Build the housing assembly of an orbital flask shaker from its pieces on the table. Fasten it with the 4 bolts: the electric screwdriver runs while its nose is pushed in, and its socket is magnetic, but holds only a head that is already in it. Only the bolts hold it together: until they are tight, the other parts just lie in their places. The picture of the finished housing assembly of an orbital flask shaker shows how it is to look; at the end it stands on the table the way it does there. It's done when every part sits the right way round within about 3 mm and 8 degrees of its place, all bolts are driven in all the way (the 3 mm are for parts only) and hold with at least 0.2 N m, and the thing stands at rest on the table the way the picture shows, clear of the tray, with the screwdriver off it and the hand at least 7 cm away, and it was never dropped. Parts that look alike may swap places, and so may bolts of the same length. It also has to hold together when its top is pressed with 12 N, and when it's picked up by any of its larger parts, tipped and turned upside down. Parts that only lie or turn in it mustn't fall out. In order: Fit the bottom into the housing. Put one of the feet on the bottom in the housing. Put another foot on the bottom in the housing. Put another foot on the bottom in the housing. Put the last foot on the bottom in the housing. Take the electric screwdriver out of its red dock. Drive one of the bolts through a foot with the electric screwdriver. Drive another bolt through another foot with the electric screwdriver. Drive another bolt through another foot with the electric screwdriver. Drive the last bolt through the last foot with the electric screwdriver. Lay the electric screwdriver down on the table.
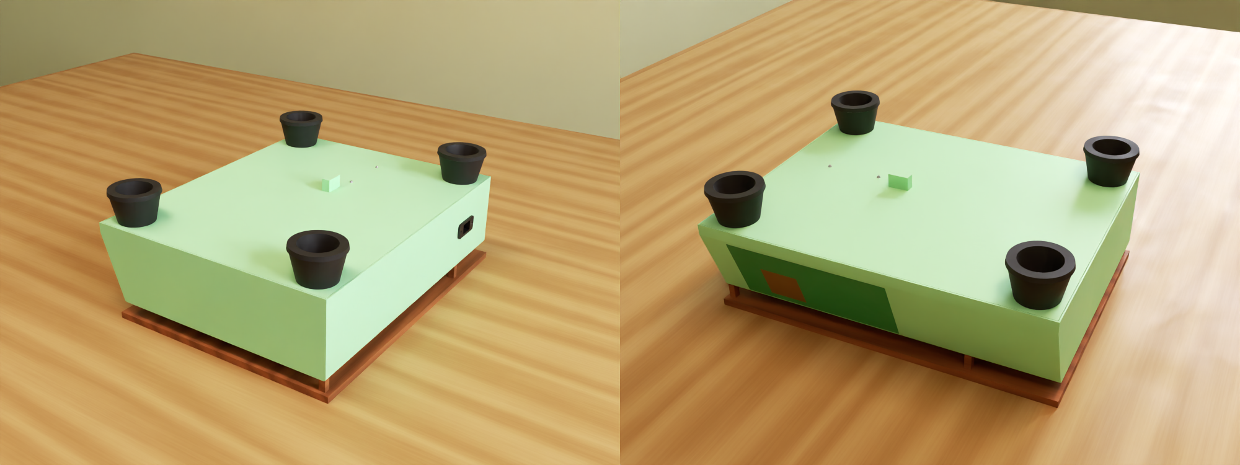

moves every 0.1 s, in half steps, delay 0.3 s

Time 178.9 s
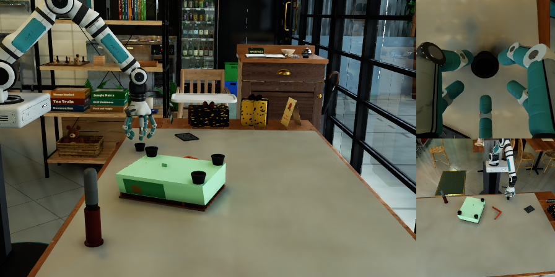C515 R429623710500600500469500595061t500462646i537488646m523531646r477531646l463488646e361487690

R497532499
R498530501
R498518501
hold
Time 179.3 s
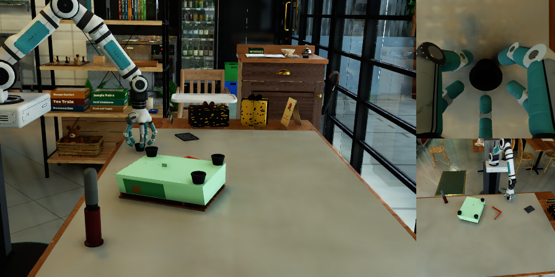C515 R429632710500600500469500595061t500462646i537488646m523531646r477531646l463488646e365492691

hold
Rm499499500r501499500
Rt500504500i497501500m497496500r503496500l503501500
Rt500507500i493502500m495494500r505494500l507502500
Rt500510500i490503500m494492500r506492500l510503500
Rt500510500i490503500m494491500r507491500l510503500
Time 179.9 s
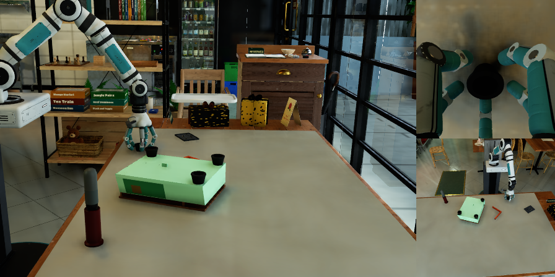C515 R429634711500600500469500595059t500463646i536488646m522530646r478530646l463488646e367493692

Ri491503500m497496500r503496500l510503500
Ri496501500m497496500r503496500l504501500
Rt500501500m498497499r502497499l501501500
Rt500506497i492503496m494491495r506491495l508503496
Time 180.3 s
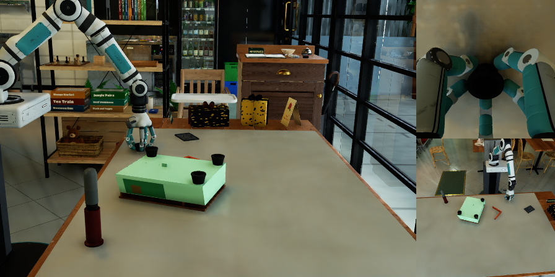C515 R429634711500600500469500595039t500473647i526491647m516522647r484522647l474491646e367493692

Rt500511494i485505492m490486491r510486491l515505492
Rt500513494i483506491m489485491r512484490l517506491
Rr511485491
hold
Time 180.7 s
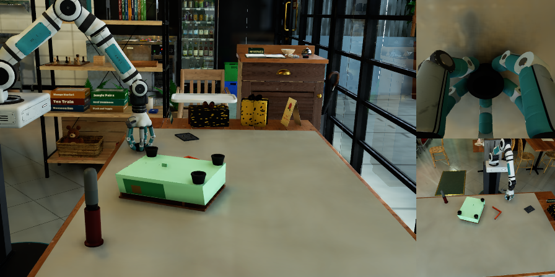C515 R429634711500600500469500595037t500473646i525492646m515521646r485521647l475492646e367493692

Rl516505492
hold
hold
hold
hold
hold
hold
hold
hold
Rt500512494
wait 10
R498494494
R498478478
R499460458
R502452432r510485492
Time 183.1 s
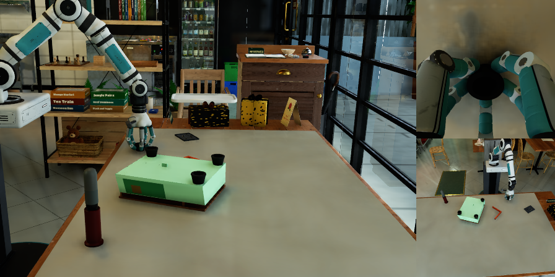C515 R429633710500600500469500595035t500474646i524492646m515521646r485521646l475492646e367493691

R503452412
R502452404i484505492
R502454404
R505462404
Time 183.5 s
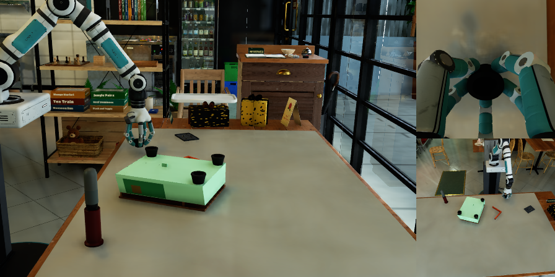C515 R430625697500600500469500595035t500474646i524492646m515521646r485521646l475492646e362487684

R508468405
R509470404
R508472402
R504474402r511486492
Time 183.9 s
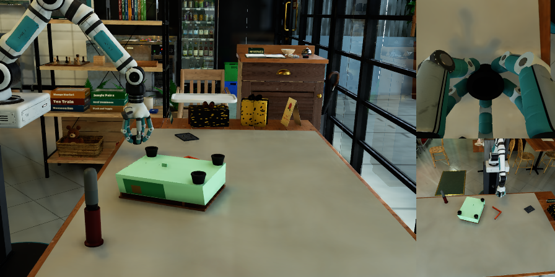C515 R432616676500600500469500595035t500474646i524492646m515521646r485521646l475492646e358483674

R502474404
R504472402
R504472402
R502472404
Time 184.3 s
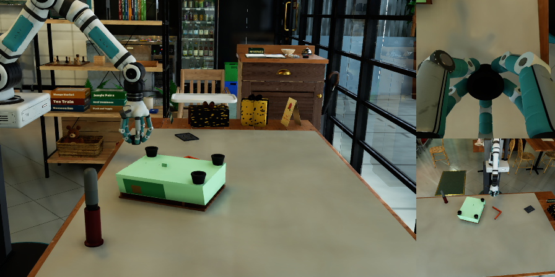C515 R434610652500600500469500595035t500474646i524492646m515520646r485521646l475492646e356482665

R499472406
R498474404
R500476400
R501478397
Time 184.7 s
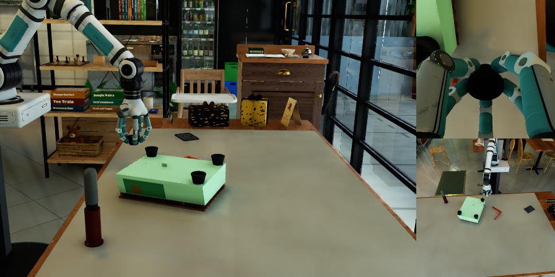C515 R435604630500600500469499595035t500474646i524492646m515520646r485521646l475492646e355483657

R503480398
R505482397m490487493r510485492
R504484395
R502488396
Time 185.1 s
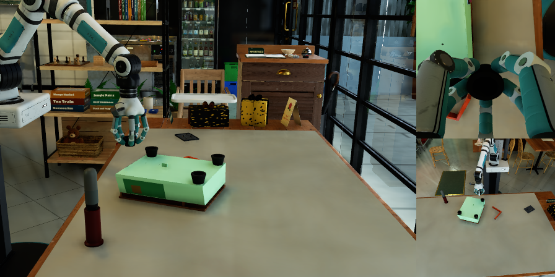C515 R436600608500600501469499595035t500474646i524492646m515520646r485521646l475492646e356486648

R504496402
R504508424
R501516447
R500510474
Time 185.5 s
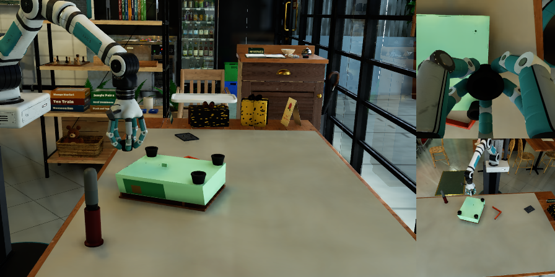C515 R437598588499600501469499595035t500474646i524492646m515520646r485521646l475492646e359493638

R498502494
hold
hold
hold
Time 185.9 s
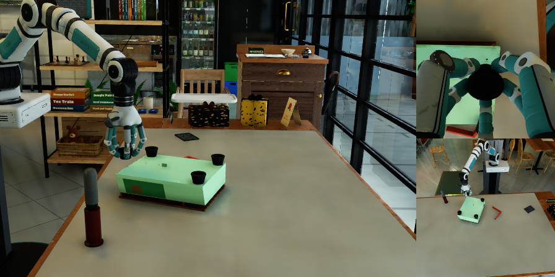C515 R438601580500600500469499595035t500474646i524492646m515520646r485521646l475492646e361498634

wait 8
Ri484504492
hold
hold
hold
hold
hold
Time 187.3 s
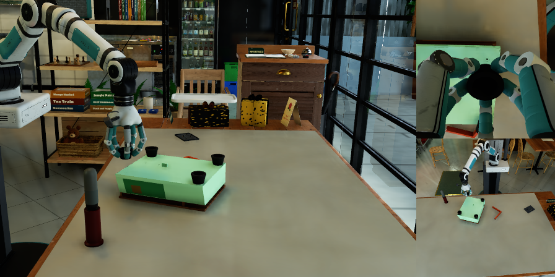C515 R438601580500600500469500595035t500474646i524492646m515520646r485521646l475492646e361497634

R498508501
R499526503
R500540504l516504492
R498540504
R495534503
R494526502
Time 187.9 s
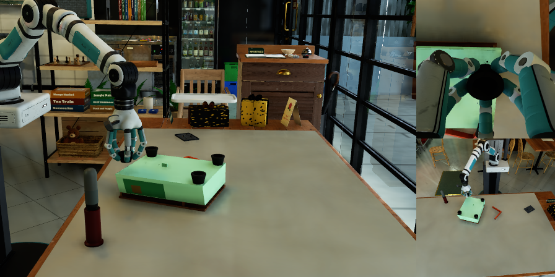C515 R438606581500600500469500595035t500474646i524492646m515520646r485521646l475492646e363500633

R496516500l516505492
R498506501
hold
hold
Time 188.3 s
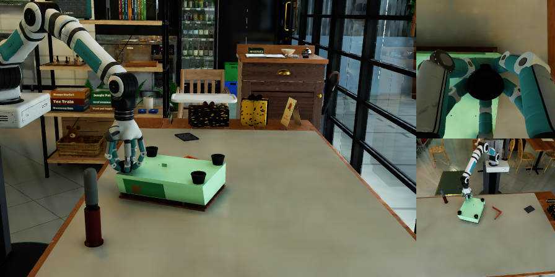C515 R437612581500600500469500595035t500474646i524492646m515520646r485521646l476492646e364501632

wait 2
Rt500508496i489503495m493491495r507490495l511503495
Rt500502499i497501499m498498499r502498499l503501499
Rt500499500i501500500m500501500r500501500l499500500
hold
Rt500499500m501500500r500500499
Ri501500500m501500500r500500499l499500500
Rt500497500i503499500m502503500r498503500l497499500
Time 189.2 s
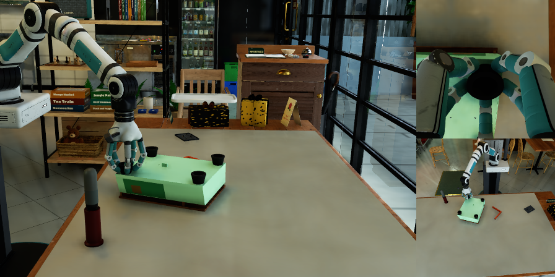C515 R438613581500600500469500595039t500472646i526491646m516522647r484522647l474491646e364502632

Rt500492500i508497500m505507500r494508500l492497500
Rt500490500i510497500m506509500r493509500l490497500
hold
hold
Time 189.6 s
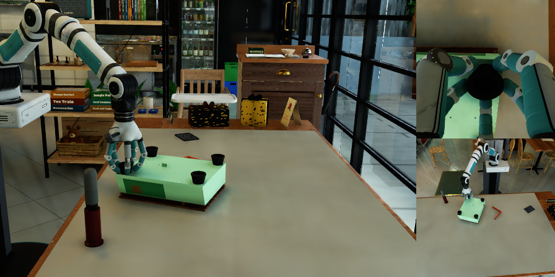C515 R438613581500600500469500595046t500469646i529490646m518525647r482525646l471490646e364502632

Rr499501500
R498490501
R500468500
R500450500
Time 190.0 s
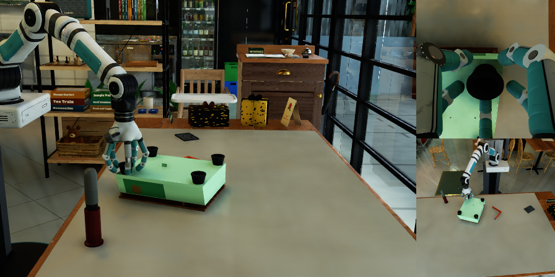C515 R438613581500600500469500595062t500461646i536488646m523531647r477532646l463488646e364502632

R498444504
R496452505
R495472503
hold
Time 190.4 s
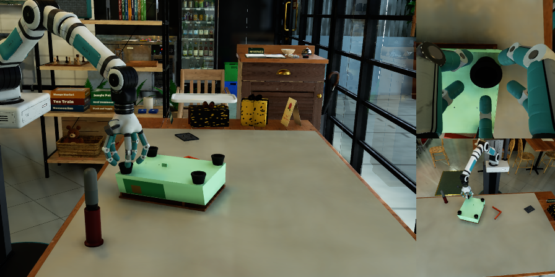C515 R438604581500600500469500595062t500461646i537488646m523531647r477532646l463488646e362498634

R498498501
hold
hold
hold
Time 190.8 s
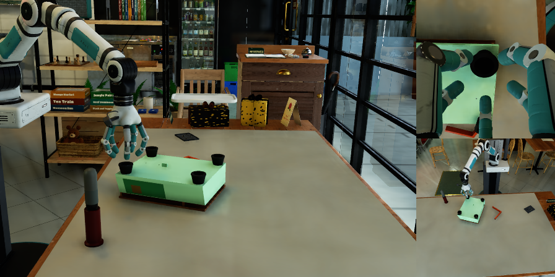C515 R437601581500600500469500595062t500461646i537488646m523531647r477532646l463488646e361497634

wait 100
R497492495496500498500t500496500i504499500m502503500r498503500l497499500
R493476481485498495500t500493500i507498500m504506500r496506500l493498500
R486462464470498491500t500490500i510497500m506508500r494508500l491497500
R480456446454498487500t500489500i511496500m507509500r494509500l489497500
R476458437444498484500t500489500i511496500m507509500r493509500l489496500
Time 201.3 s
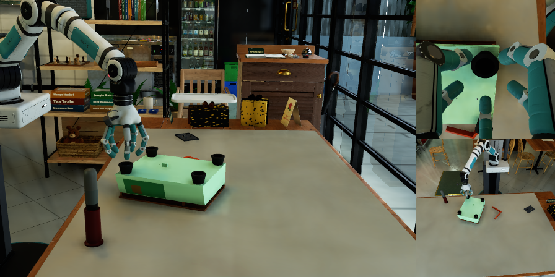C515 R437599579501600495468505595068t500458646i540487646m524534647r475534646l460487646e359495635

R478462440447498484500t500489500i511496500m507510500r493509500l489496500
R479468445451498486500t500489500i511497500m507510500r493509500l489496500
R482476450456498488500t500489500i511497500m507510500r493510500l489497500
R485482458464498488500t500489500i511497500m507509500r493510500l489497500
